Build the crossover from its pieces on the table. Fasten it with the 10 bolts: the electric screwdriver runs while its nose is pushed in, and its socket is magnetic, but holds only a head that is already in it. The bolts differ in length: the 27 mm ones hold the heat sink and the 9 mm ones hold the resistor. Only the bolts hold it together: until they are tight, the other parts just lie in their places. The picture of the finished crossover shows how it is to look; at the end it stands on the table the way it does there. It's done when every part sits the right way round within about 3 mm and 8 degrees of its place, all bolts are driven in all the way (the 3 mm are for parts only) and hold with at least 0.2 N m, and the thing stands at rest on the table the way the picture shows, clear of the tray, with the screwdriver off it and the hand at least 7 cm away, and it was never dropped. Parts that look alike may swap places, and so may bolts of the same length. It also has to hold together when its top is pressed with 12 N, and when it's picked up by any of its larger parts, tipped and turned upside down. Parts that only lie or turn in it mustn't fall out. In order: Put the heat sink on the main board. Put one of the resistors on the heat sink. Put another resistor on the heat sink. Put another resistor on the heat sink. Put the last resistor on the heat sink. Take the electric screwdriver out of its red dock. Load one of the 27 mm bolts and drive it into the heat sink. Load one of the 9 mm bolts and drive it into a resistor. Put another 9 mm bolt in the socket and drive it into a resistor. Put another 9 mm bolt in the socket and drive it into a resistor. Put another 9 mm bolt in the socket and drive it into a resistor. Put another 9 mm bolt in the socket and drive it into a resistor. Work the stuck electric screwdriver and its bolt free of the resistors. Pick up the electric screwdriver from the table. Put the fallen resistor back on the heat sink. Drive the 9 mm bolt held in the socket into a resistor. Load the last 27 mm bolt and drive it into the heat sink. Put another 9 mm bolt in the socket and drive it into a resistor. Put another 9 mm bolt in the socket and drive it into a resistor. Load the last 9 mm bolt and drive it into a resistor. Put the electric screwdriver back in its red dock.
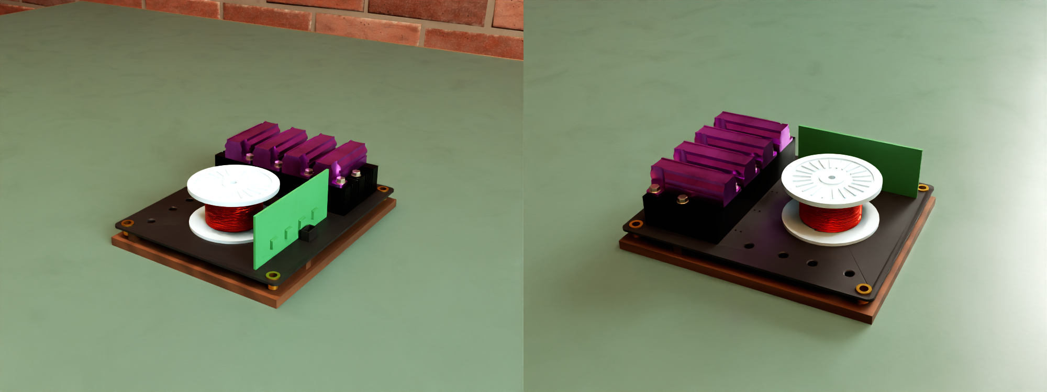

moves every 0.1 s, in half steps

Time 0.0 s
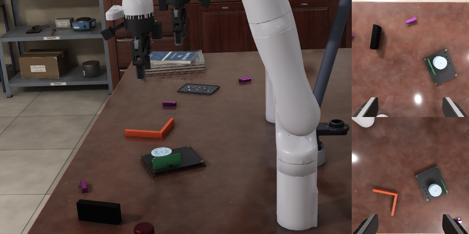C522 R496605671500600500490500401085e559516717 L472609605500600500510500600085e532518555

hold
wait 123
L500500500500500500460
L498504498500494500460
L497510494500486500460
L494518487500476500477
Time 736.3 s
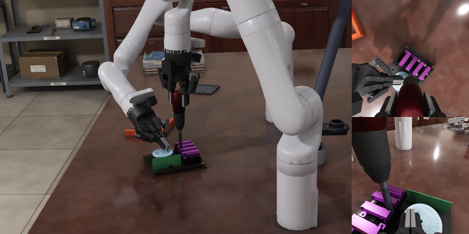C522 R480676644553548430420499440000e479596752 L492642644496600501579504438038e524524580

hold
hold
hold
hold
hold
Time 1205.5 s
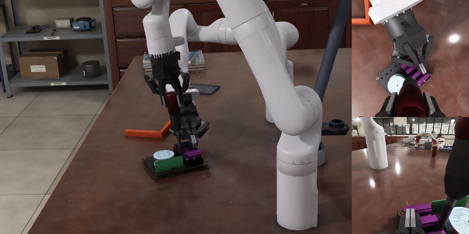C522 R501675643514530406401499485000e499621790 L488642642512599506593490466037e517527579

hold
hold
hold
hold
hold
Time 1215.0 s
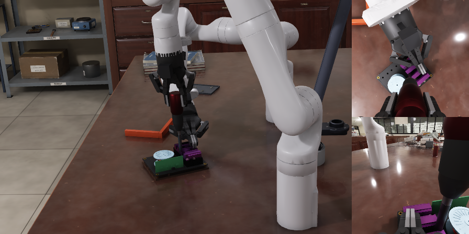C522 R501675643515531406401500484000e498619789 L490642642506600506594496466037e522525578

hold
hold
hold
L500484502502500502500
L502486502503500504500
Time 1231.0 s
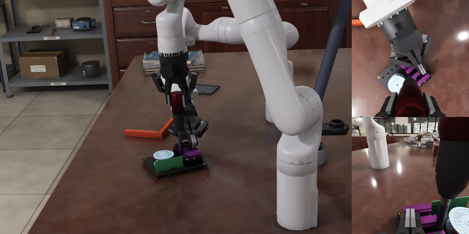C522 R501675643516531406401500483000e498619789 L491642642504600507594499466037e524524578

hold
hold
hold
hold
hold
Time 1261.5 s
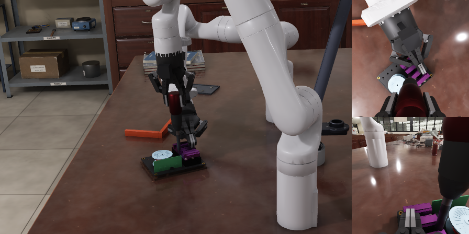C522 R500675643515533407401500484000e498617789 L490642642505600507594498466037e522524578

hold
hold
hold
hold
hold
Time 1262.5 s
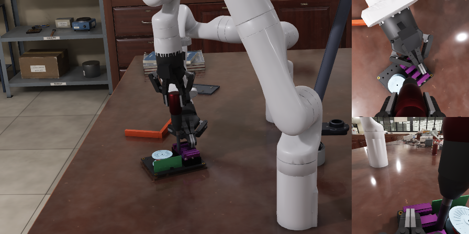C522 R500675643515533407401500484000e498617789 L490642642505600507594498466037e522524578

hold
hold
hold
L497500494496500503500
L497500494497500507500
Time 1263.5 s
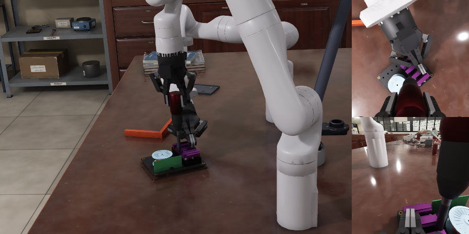C522 R500675643515533407401500484000e498617789 L490642642504600507594499466037e523524578

hold
hold
hold
hold
hold
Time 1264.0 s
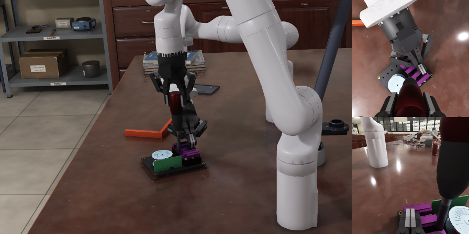C522 R500675643515533407401500484000e498617789 L490642642504600507594499465037e523524578

hold
hold
hold
hold
R500514502
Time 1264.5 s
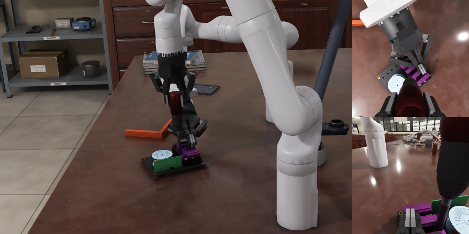C522 R500675643515533407401500484000e498616789 L490642642504600507594499465037e523524578

R500510502
R500504502
R500496502
R502488502
R502480502
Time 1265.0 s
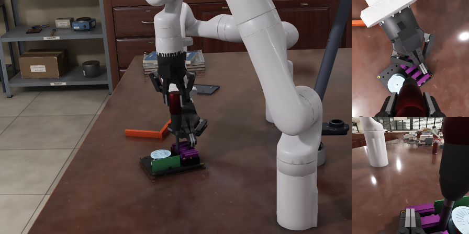C522 R500674643515534407401500484000e498614788 L489642642502600507594500466037e523524578

R500504500500500500500 L500498500502500500500
hold
hold
hold
L502498500
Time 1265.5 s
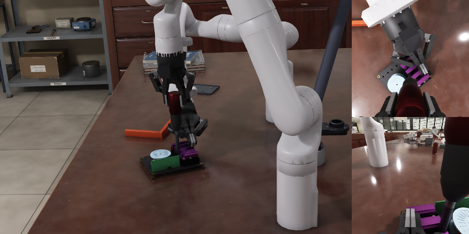C522 R500675643515534407401500484000e498614789 L489642642503600508594500466037e523524577

hold
hold
R498498500
R498494500
R498488500
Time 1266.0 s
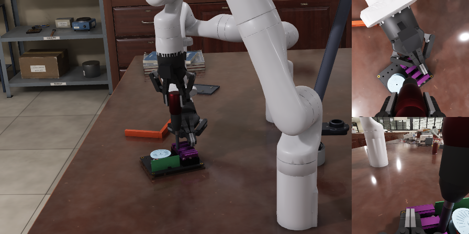C522 R500674644515534407401500484000e498614788 L490642642503600508594500466037e523524577

R502482500
R502480500
R502484500
R500488500
hold
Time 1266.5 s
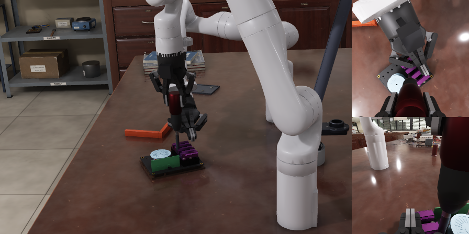C522 R501670643515534407401500484000e498610789 L490642642503600508594500466037e523524577

hold
hold
hold
hold
hold
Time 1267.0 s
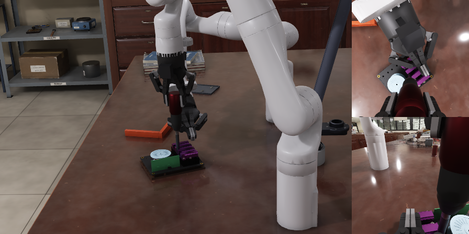C522 R500670643515534407401500484000e498610789 L490642642503600508594500466037e523524577

hold
hold
hold
hold
hold
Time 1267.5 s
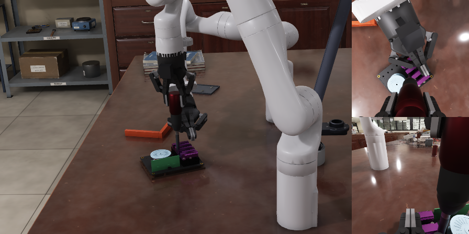C522 R500670643515534407401500484000e498610789 L490642642503600508594500466037e523524577

hold
hold
hold
hold
hold
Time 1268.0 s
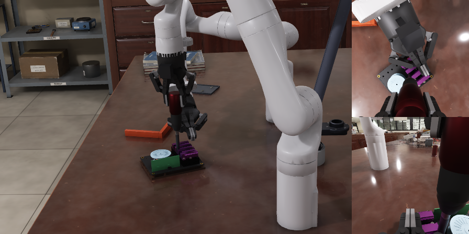C522 R500670643515534407401500484000e498610789 L490642642503600508594500466037e523524577

hold
hold
L500498500500500502500
hold
hold
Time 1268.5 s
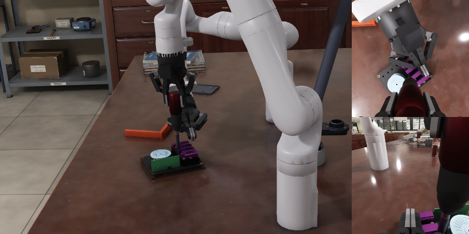C522 R500670643515534407401500484000e498610789 L490642642503600508594500466037e523524577

hold
L500498500498500500500
hold
hold
hold
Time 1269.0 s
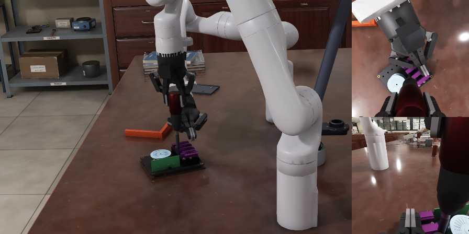C522 R500670643515534407401500484000e498610789 L490642642503600508594500466037e523524577

hold
hold
hold
hold
hold
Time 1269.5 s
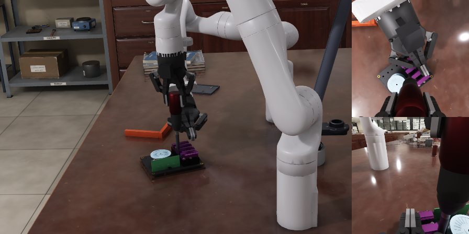C522 R500670643515534407401500484000e498610789 L490642642503600508594500466037e523524577

hold
hold
hold
hold
hold
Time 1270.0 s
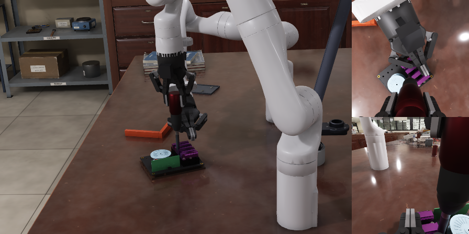C522 R500670643515534407401500484000e498610789 L490642642503600508594500466037e523524577

R499498506
R498496514
R494494527
R492492538
R482492553
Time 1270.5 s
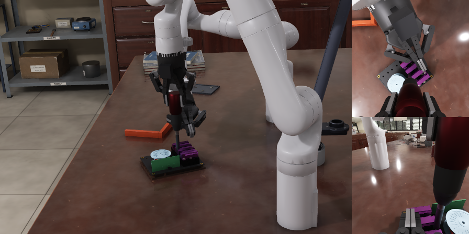C522 R499669649515534407401500484000e502607792 L490642642503600508594500466037e523524577

R479490560
R469490563
R464488558500498500500
R459490551502494500500
R459492539504490501500e494464487
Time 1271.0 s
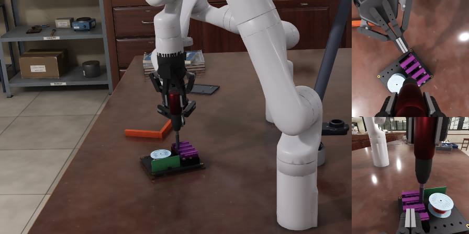C522 R492666664516535408401500483000e511601799 L490642642503600508594500466037e523524577

R457498521507484503500
R458502502507478505500
R460506490509472505500
R461508484511470504500
R460508478511468506500
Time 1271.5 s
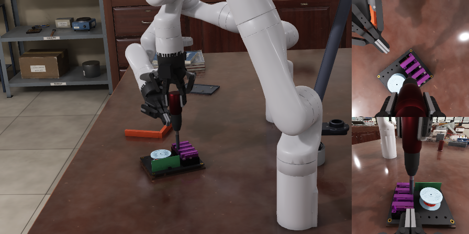C522 R481667666532542415407498464000e500594786 L490642642503600508594500466037e523524577

R456508476511468504500
R456508478509468505500
R457508480509468505500
R458510478509468503500 L500498500498500500500
R462510475509468503500
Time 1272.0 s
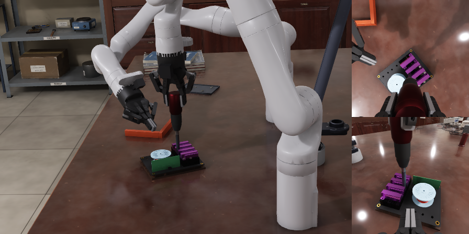C522 R471668662549549428418498442000e484596763 L490642642503600508594500466037e523524578

R468514475507472503500
R475518471504478501500
R483526470504484499500
R491534469502490500500
R495536466
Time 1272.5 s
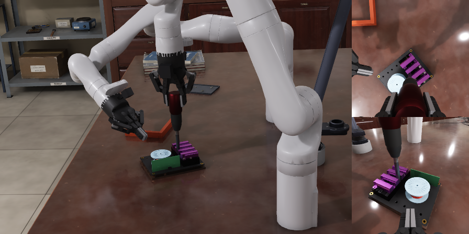C522 R463674655562553442432500427000e475605743 L490642642503600507594500466037e523524578

R497536468
R498532472
R499528480
R500524486
R499520492
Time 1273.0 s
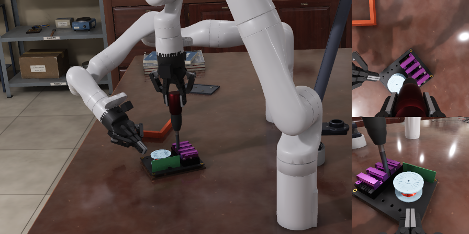C522 R463681649562553442432500427000e473611737 L490642642503600507594500466037e523524578

R502518498
R500514498
R500512500
R500516500
R500518500502500502500
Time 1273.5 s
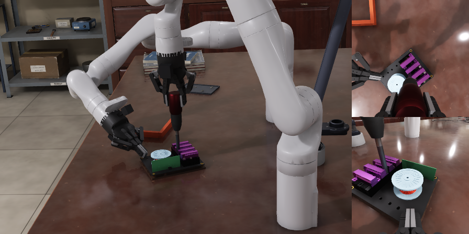C522 R463683649562552442432500427000e473613736 L490642642503600507594500466037e523524578

hold
hold
hold
hold
hold
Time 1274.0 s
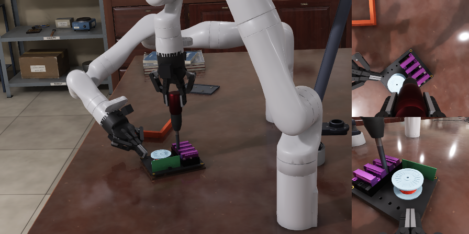C522 R463683649563553442432499426000e473613736 L490642642503600507594500466037e523524578

hold
hold
hold
hold
hold
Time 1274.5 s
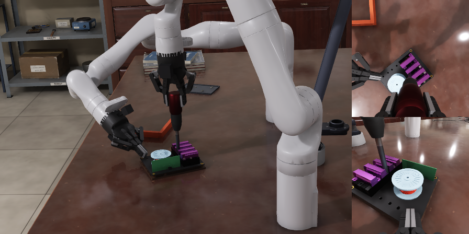C522 R463683649563552442432499426000e473613736 L490642642503600507594500466037e523524578

hold
hold
hold
hold
hold
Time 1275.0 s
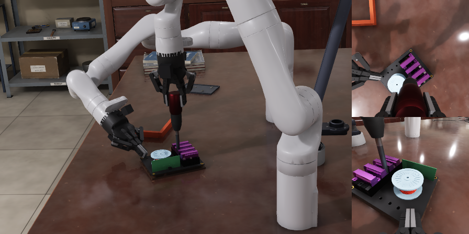C522 R463683649563552442432499426000e473613736 L490642642503600507594500466037e523524578

hold
hold
hold
hold
hold
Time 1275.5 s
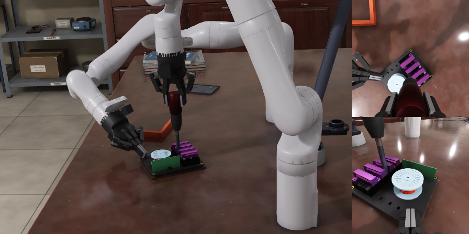C522 R463683649563552442432499426000e473613736 L490642642503600507594500466037e523524578

hold
hold
hold
hold
hold
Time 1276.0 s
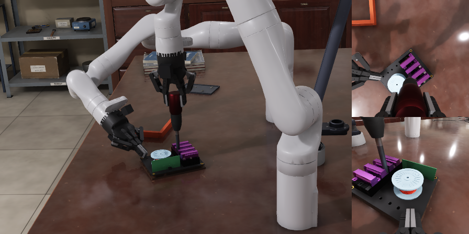C522 R463683649563552442432499426000e473613736 L490642642503600507594500466037e523524578

hold
hold
hold
hold
hold
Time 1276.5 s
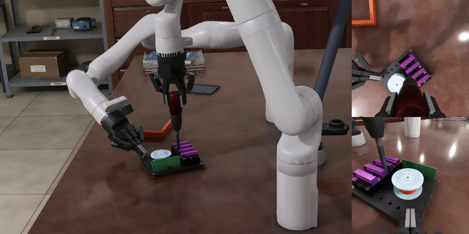C522 R463683648563552442432499426000e473613736 L490642642503600507594500466037e523524578

hold
hold
R500518500
hold
hold
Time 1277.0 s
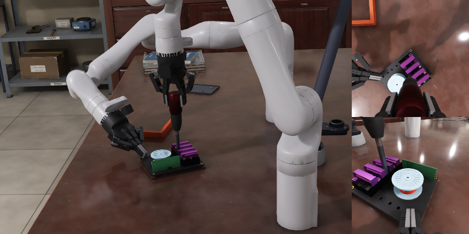C522 R463683648563552442432499426000e473613736 L490642642503600507594500466037e523524578

hold
hold
hold
hold
hold
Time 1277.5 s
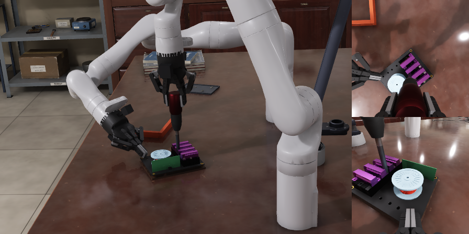C522 R463683648563552442432499426000e473613736 L490642642503600507594500466037e523524578

hold
hold
hold
hold
hold
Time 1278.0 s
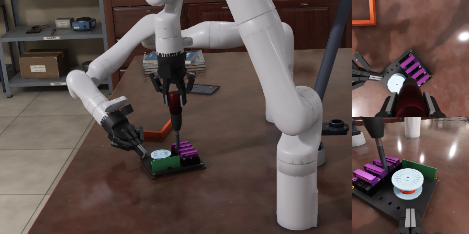C522 R463683648563552442432499426000e473613736 L490642642503600507594500466037e523524578

hold
hold
hold
hold
hold
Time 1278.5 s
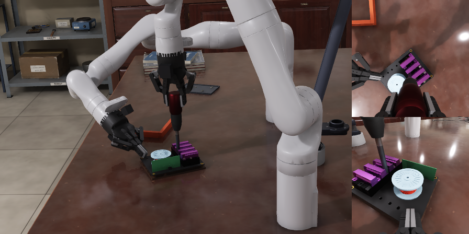C522 R463683648563552442432499426000e473613736 L490642642503600507594500466037e523524578

hold
hold
hold
hold
hold
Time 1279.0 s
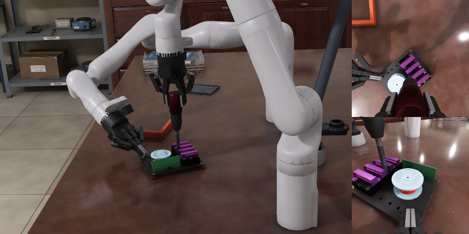C522 R463683648563552442432499426000e473613736 L490642642503600507594500466037e523524578

hold
hold
hold
hold
hold
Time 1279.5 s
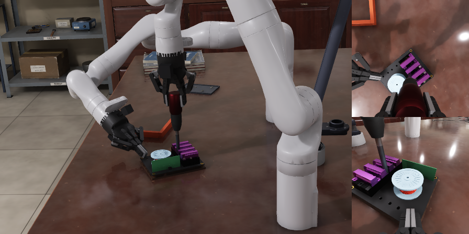C522 R463683648563552442432499426000e473613736 L490642642503600507594500466037e523524578

hold
R500520500
R500522500 L502496498498500502500
R500526502 L506496497
R500528502 L508496497499500504500
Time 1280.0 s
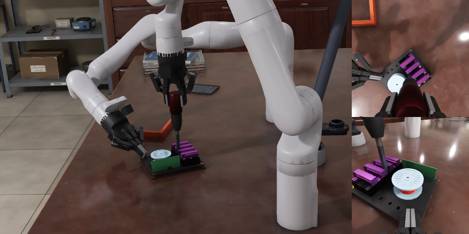C522 R463683648563552442433499426000e473613736 L490642642502600508594501466037e524524577

R500532502 L508496497499500504500
R501536504 L508496497
R499538504 L507496495498500502500
L508496497
hold
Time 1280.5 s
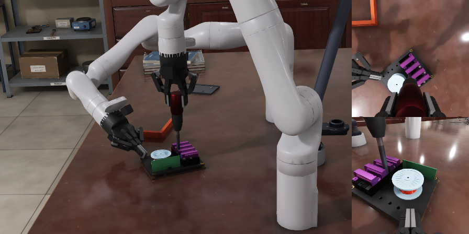C522 R463684649563551442433499426000e473614736 L491642641501600509594502466037e525523576

hold
hold
hold
hold
hold
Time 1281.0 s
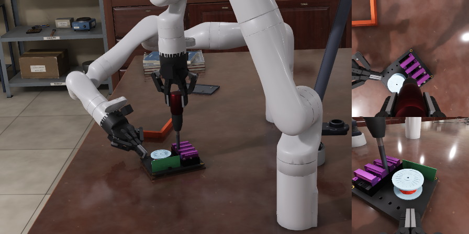C522 R463684649563551442433499426000e473614736 L491642641501600509594502466037e525523576

hold
hold
hold
hold
hold
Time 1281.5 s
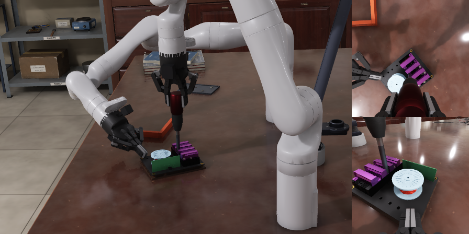C522 R463684649563551442433499426000e473614736 L491642641501600509594502466037e525523576

hold
hold
hold
hold
hold
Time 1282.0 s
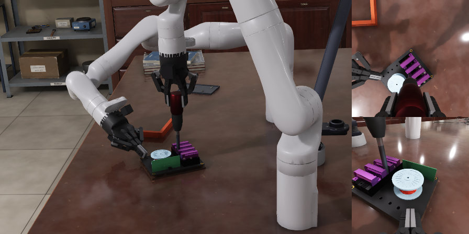C522 R463684649563551442433499426000e473614736 L491642641501600509594502466037e525523576

hold
hold
hold
hold
hold
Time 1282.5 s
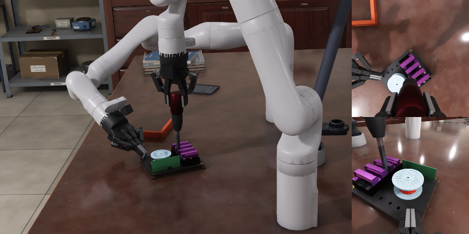C522 R463684649563551442433499426000e473614736 L491642641501600509594502466037e525523576

hold
hold
hold
hold
hold
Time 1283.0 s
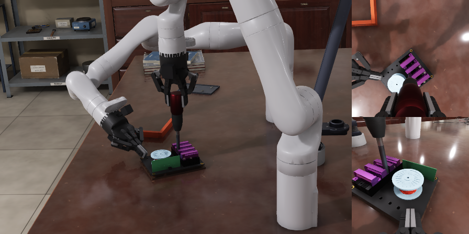C522 R463684649563551442433499426000e473614736 L491642641501600509594502466037e525523577

hold
hold
hold
hold
hold
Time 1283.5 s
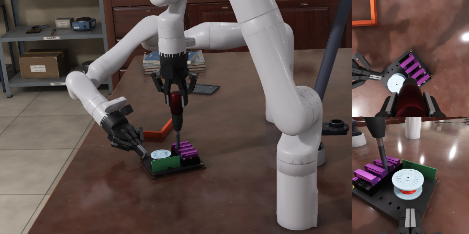C522 R463684649563551442433499426000e473614736 L491642641501600509594502466037e525523576

hold
hold
hold
hold
L508496497
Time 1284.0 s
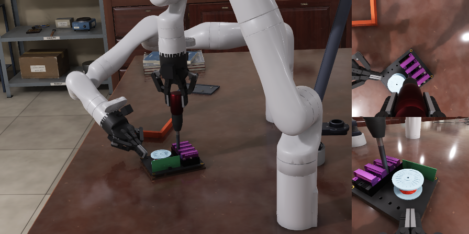C522 R463684649563551442433499426000e473614736 L491642641501600509594502466037e525523576

R501540506 L510496497499502504500
L512494496
R499542506 L514494496497500505500
R499544508 L516494496497500507500
L517494495
